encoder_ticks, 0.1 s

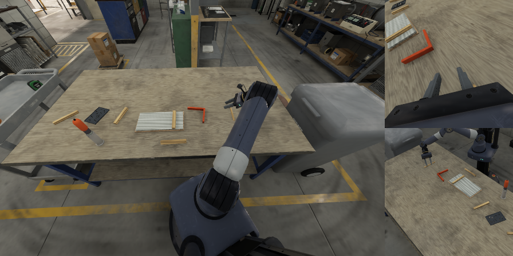R joints 55 71 45 47 81 -116, 534 -392 53, 51 54 -67, 72 -69 -1, 41. Torso joints 430. Base. Camera 8 120 688, 55 -25 -80, -42 -91 0
2673,2851,2558,2588,2969,729,41,430,0,0,2048

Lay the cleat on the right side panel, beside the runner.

2674,2863,2556,2593,2964,718,44,430,0,0,2048
